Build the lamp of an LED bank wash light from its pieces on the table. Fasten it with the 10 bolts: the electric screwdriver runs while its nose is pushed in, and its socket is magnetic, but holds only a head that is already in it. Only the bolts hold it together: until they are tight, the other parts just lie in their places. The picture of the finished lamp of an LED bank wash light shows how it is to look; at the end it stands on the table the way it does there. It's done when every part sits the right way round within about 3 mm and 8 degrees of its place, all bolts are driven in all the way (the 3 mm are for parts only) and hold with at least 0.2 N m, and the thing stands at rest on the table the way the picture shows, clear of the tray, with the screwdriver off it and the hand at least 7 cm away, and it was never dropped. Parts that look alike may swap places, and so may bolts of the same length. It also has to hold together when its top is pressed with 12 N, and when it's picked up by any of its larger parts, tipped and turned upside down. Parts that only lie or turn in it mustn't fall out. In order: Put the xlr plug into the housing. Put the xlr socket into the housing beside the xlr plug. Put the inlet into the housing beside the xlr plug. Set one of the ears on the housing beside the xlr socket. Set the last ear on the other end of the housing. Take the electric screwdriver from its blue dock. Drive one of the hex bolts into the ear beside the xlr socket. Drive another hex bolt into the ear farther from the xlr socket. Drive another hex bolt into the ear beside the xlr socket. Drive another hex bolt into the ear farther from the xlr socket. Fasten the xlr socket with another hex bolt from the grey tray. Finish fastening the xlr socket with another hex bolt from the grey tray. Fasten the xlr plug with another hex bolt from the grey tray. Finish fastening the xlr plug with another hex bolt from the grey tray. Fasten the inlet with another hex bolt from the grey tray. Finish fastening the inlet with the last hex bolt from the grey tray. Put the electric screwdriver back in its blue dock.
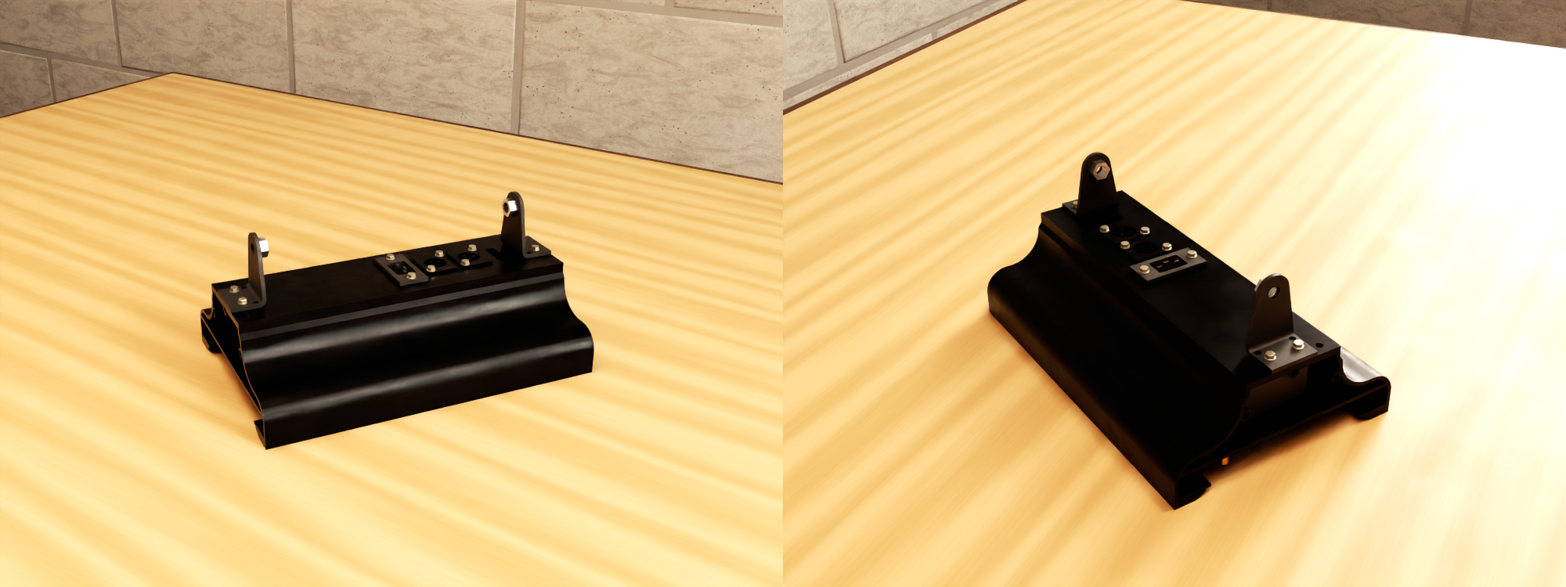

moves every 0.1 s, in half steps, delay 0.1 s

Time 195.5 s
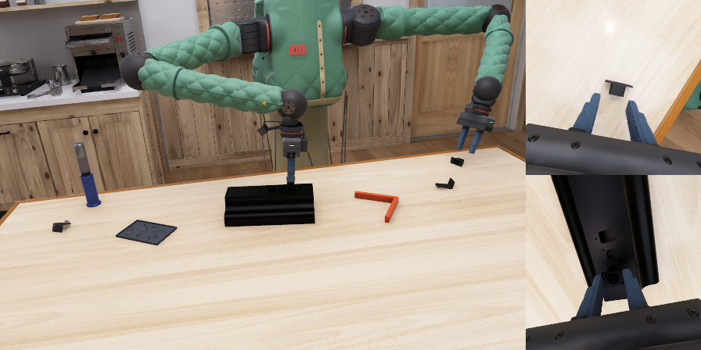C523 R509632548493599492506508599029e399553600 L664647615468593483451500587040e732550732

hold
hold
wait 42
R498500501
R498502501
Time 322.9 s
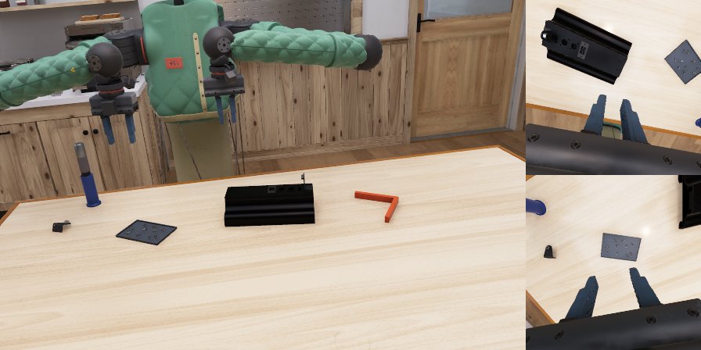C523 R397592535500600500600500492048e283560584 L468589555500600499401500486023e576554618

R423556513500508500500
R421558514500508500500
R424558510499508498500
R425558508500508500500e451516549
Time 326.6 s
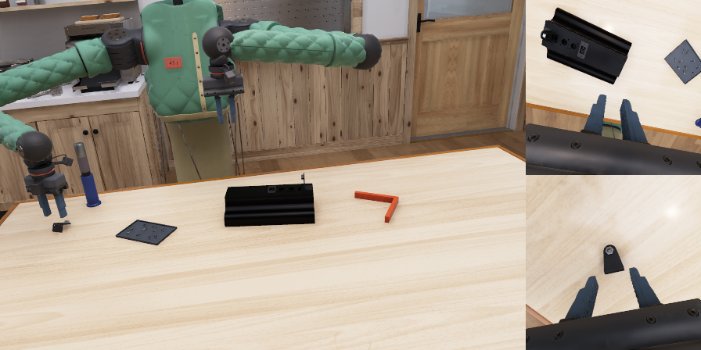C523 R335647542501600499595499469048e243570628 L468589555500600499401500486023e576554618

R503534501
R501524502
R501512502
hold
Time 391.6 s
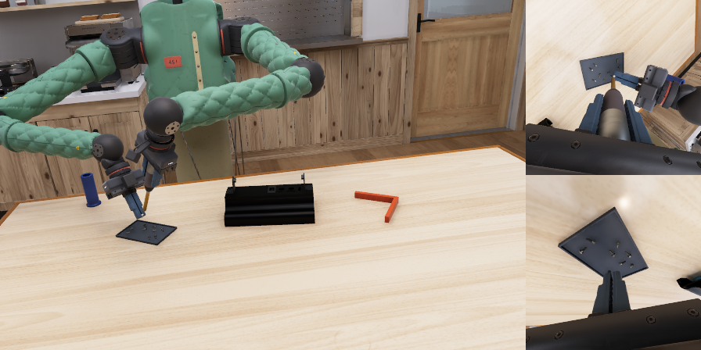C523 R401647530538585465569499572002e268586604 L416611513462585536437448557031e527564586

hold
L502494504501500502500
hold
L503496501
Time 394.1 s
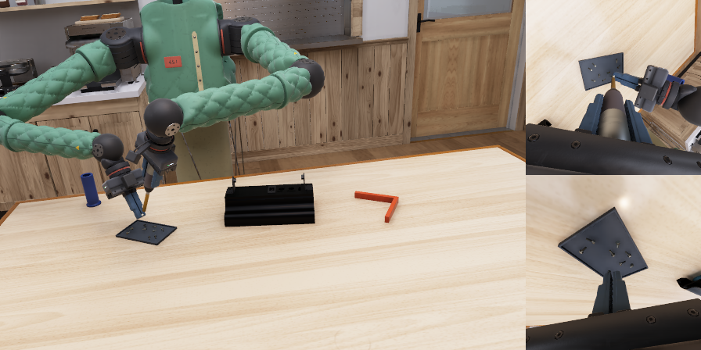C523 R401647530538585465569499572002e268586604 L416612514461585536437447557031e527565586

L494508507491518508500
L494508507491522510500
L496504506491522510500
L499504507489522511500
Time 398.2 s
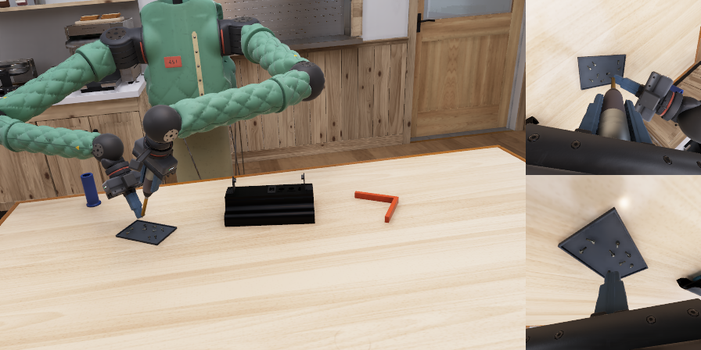C523 R401647530538586464569499572000e268586604 L414616516461585535429448547031e527567587

hold
L501496502
hold
hold
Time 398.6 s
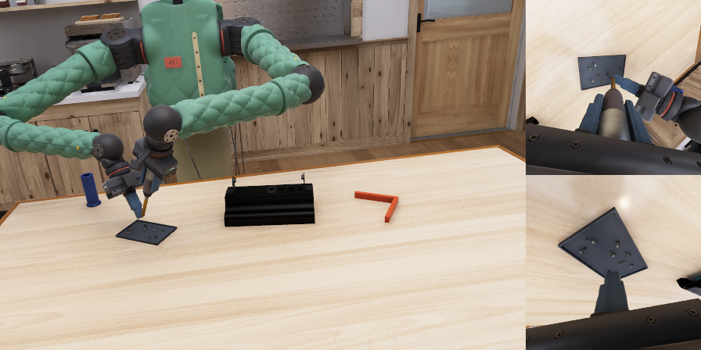C523 R401646530538586465569499572000e268586604 L414616516461585535429448547031e526569587

hold
hold
hold
hold
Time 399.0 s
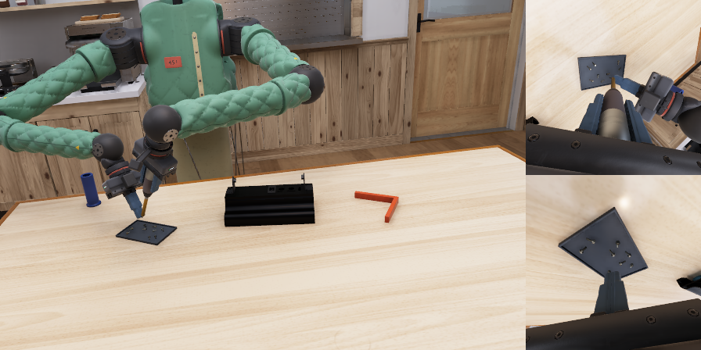C523 R401646530538585464569499572000e268586604 L414616516461585535429448547031e526569587

hold
hold
hold
hold
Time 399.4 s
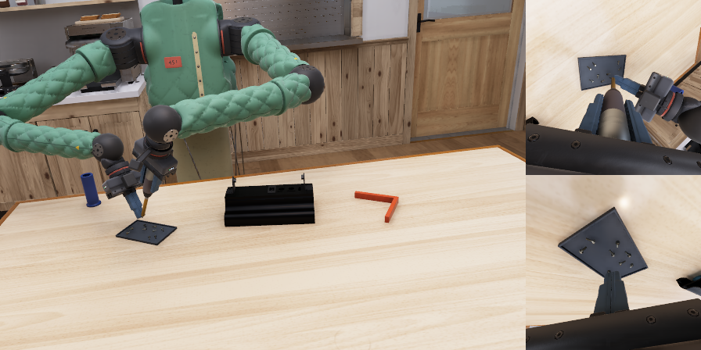C523 R401646530538585464569499572000e268586604 L414616516461585535429448547031e526569587

hold
hold
hold
hold
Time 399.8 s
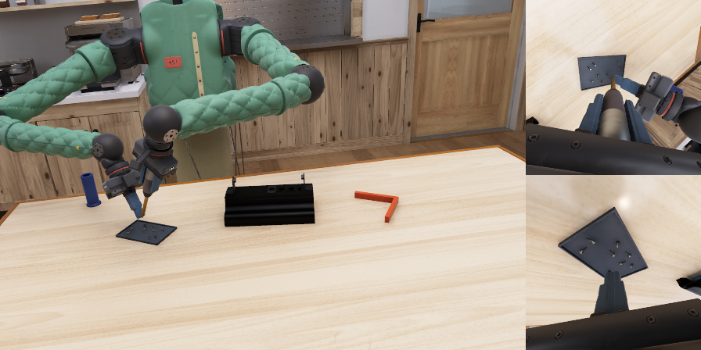C523 R401646530538585464569499572000e268586604 L414616516461585535429448547031e527570587

hold
hold
hold
hold
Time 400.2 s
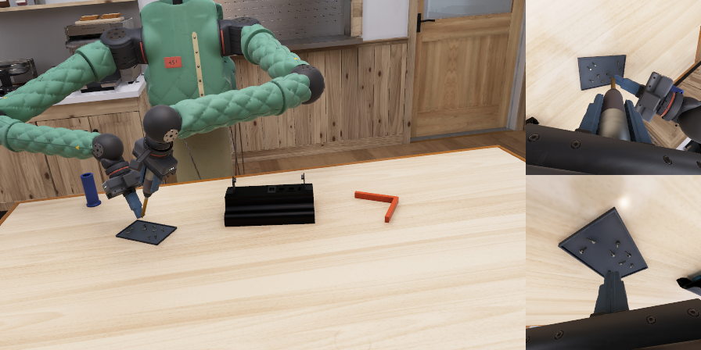C523 R401646530538585464569499572000e268586604 L414616516461585535429448547031e527570587

hold
hold
hold
hold
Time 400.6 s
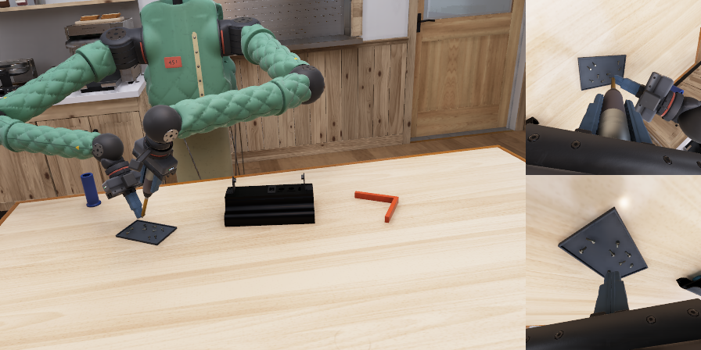C523 R401646530538585464569499572000e268586604 L414616516461585535429448547031e527569587

hold
hold
hold
hold
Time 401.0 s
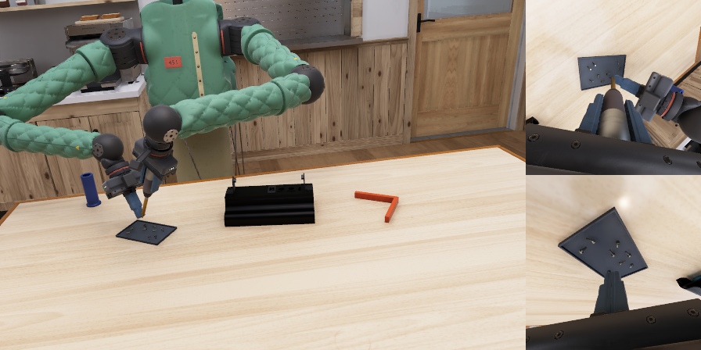C523 R401646530538585464569499572000e268586604 L414616516461585535429448547031e526569587

hold
R501498502501498502514
R501498502501500502510
R503498503500500500500
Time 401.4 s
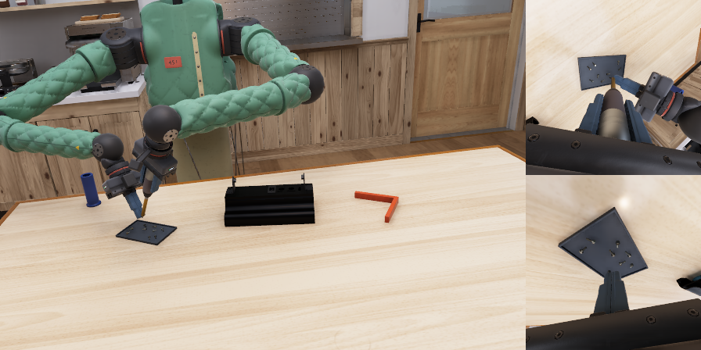C523 R401646530538586465569500572000e268586604 L414616516461585535429448548031e527569587

hold
hold
L504490500
L508482499
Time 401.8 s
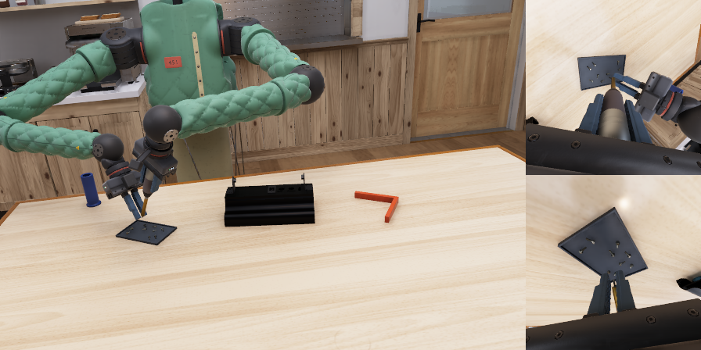C523 R401647530538586465569499572010e268586604 L414616516461585535429448547031e527570587

L519468499499500498500
L532456499497500499500
R499498503504504500500 L548448506495502498500
R497498503513510499500 L561448516493502494500
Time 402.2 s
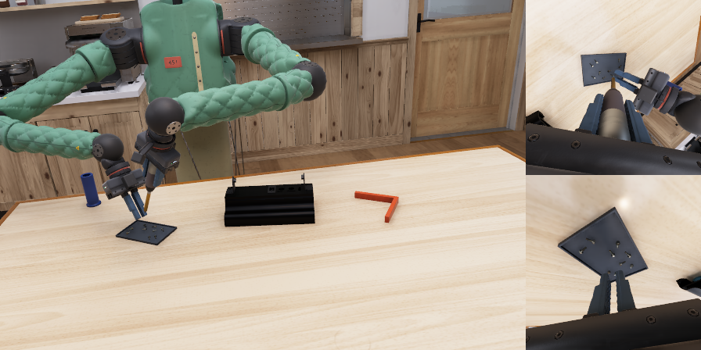C523 R401647530538586465569499572010e268586604 L418611515461586534429449548031e529566588

R494498502523518499500 L570444521492502492500
R489500500534526499500 L573444523492502492500
R487500501541532500500e525496476 L576446524492502492500
R486500502542534502500 L576446524491502493500
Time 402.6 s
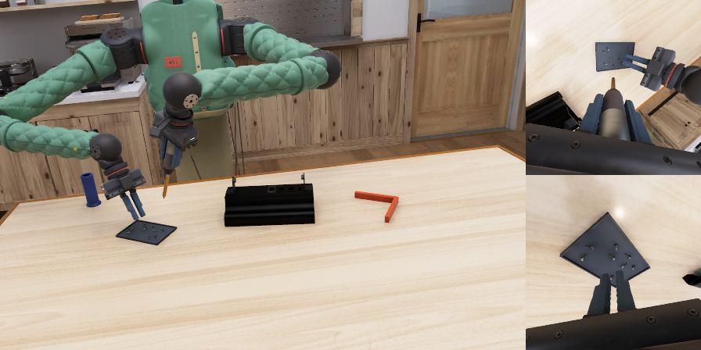C523 R400647531535590475578487562010e270586602 L432600519466589530427455552031e541559592

R488500503541534504500 L572452526491502493500
R489500505542536506500 L571456529492502492500
R487498505541536509500 L573464528492504492500
R486498504538536512500 L575476529492504492500
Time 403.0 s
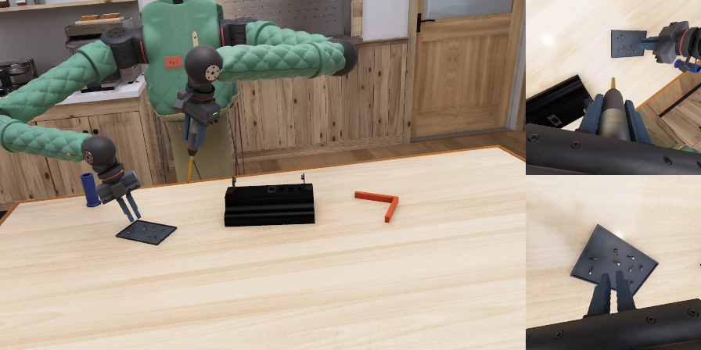C523 R397647531529596497591474532010e274585598 L448590524472593523425464556031e555552600

R487498501537536517500 L582480528492502492500
R487498501538536519500 L586478529492502492500
R488498503536536519500e541498468 L584478530492502492500
R486498504535534520500 L582478530492502491500
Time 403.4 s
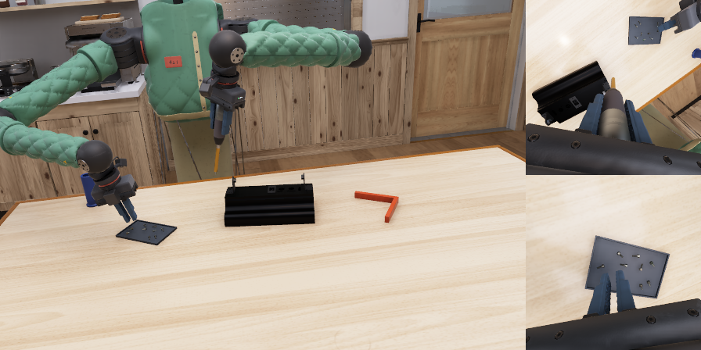C523 R394647531520596519598480498010e280585593 L466586530478596518425472560031e568549610

R488500503530528520500 L580478529492502491500e541486541
R491506504523522518500e537508480 L578478530492504492500
R494510502514514512500 L582486530492504492500e541492546
R497516503506506504500 L584496530492502492500
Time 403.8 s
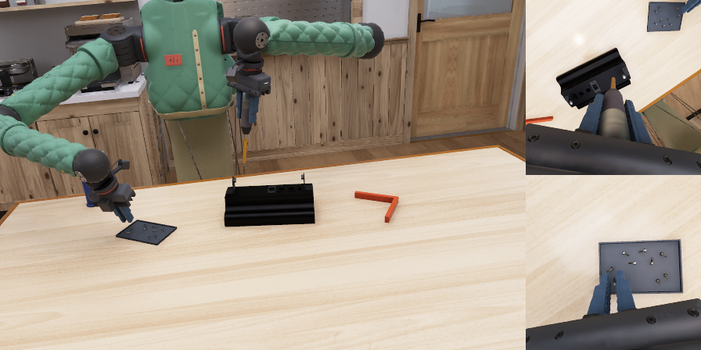C523 R392647531513592537596497473010e286583589 L484582536485598512425481563031e579545621

R498502501 L585498527490502491500
R497502503501500502500 L584514530492502491500
L584516530492502491500
L581514527492502492500
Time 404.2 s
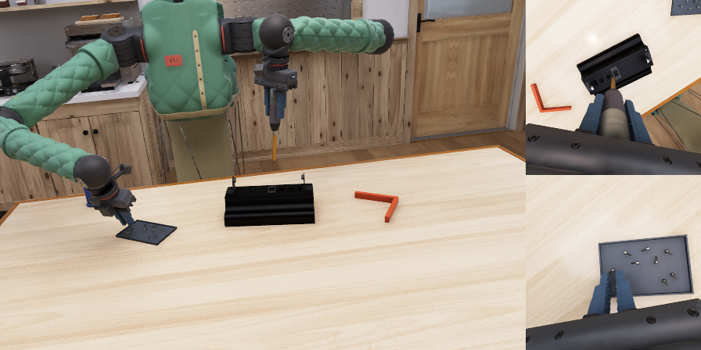C523 R392650532512591539595501470010e287584589 L503584542492599505425490565031e590545635

L576516526492502492500
L562520524494502492500
L542528517495502493500e513506525
Re510510493 L522534510
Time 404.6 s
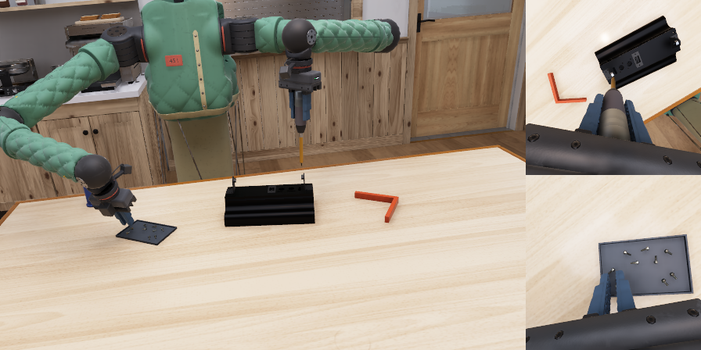C523 R392650532511591539595501470010e287584589 L520588547497600500425498567031e598546648

L507536506e499514498
R499500503 L502538504
L499520503
L498518505
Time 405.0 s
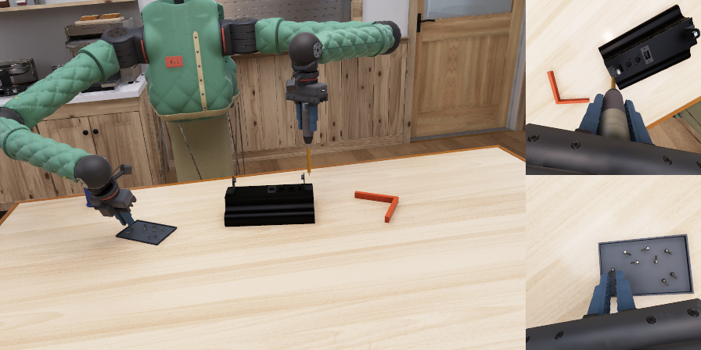C523 R392650531511591539595501470010e287585588 L523597548499600499426500567031e600548652

L497506503
hold
R498498501
hold
hold
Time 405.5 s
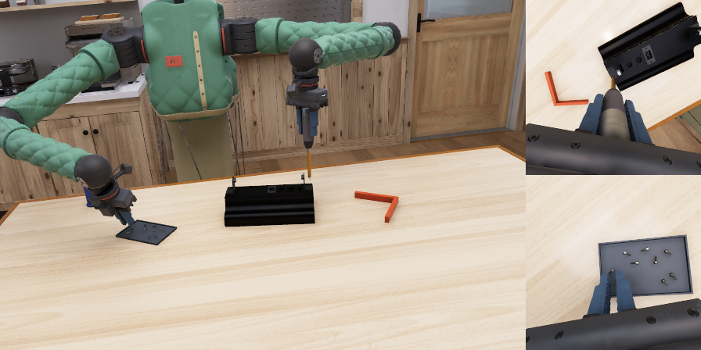C523 R392650532511591539596501470010e287585588 L523600549499600499426500567031e600549652

hold
hold
hold
hold
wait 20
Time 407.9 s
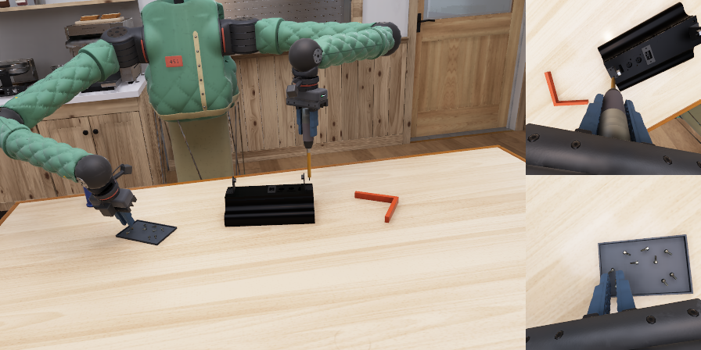C523 R392650532511591539596501470010e287585588 L523600549499600499426500567031e600549652

hold
hold
hold
hold
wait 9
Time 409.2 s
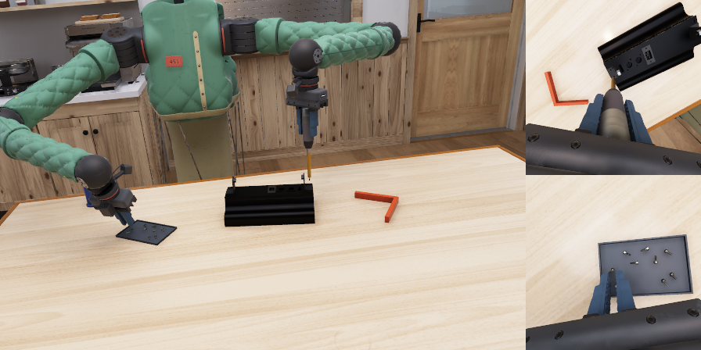C523 R392650532511591539596501470010e287585588 L523600549499600499426500567031e600549652

hold
hold
hold
hold
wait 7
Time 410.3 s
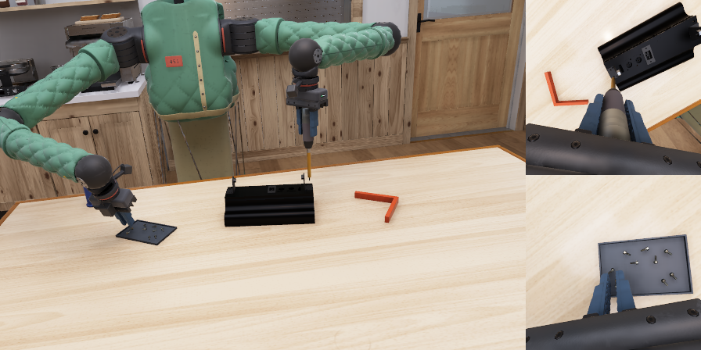C523 R392650532511591539596501470010e287585588 L523600549499600499426500567031e600549652

hold
hold
hold
hold
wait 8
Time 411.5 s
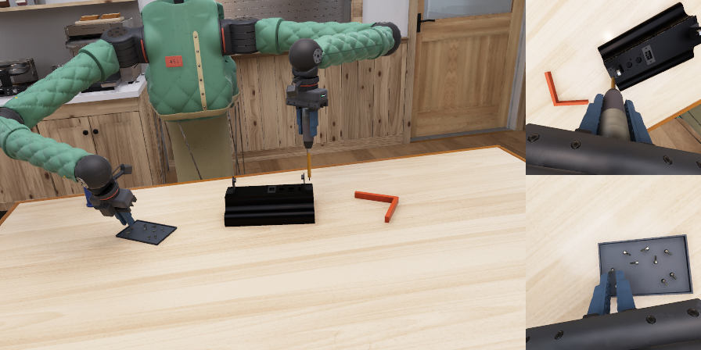C523 R392650532511591539596501470010e287585588 L523600549499600499426500567031e600549652

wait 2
L497498503
L495506504
L495510504
L496508502
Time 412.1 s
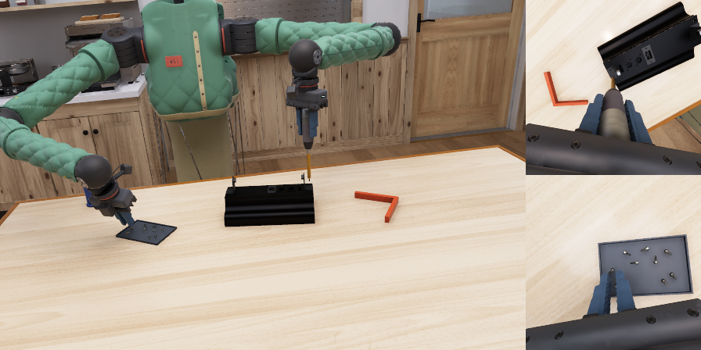C523 R392650532511591539596501470010e287585588 L523601549499600499426500567031e600550652

L498506501
L499504503
L499500503
hold
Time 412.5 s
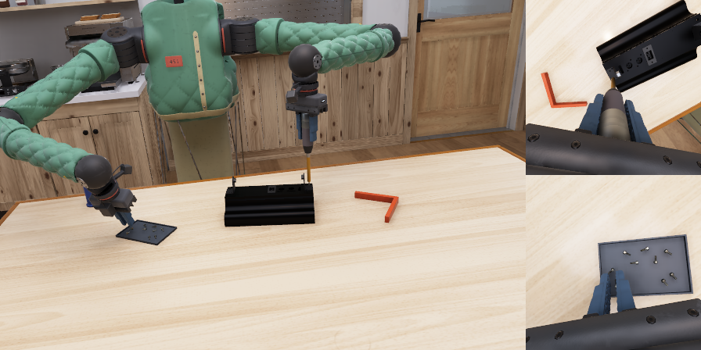C523 R392650532511591539596501470010e287585588 L523604549499600499426500567031e600551652

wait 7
L496496502
L496500502
L496502502501500497500
L499500503
